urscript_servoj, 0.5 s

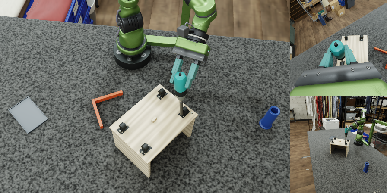R joints -32 -2 22 106 -79 76 -102, 365 217 350, 79 -22 -57, -34 -93 -12, 37. Camera 894 192 1108, -52 -8 -85, -13 99 -1
servoj([-0.5556, -0.0262, 0.3790, 1.8570, -1.3847, 1.3236, -1.7796])
rq_move(155)

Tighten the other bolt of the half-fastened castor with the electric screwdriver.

servoj([-0.5510, -0.0280, 0.3741, 1.8657, -1.3815, 1.3089, -1.7723])
rq_move(181)
